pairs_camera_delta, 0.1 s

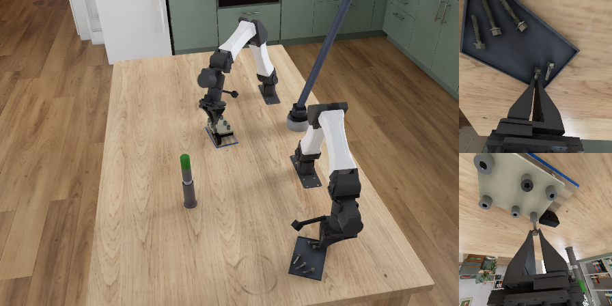R -59 -130 1803, -19 94 28, 84 31 -45, 13. L 282 284 1352, 4 80 60, -5 -60 80, 4. Camera 1064, -4 -80 -60

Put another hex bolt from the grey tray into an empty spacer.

R: position x=+0 y=+1 z=+1 grip=-4 | L: position x=+0 y=+0 z=+0 grip=-4
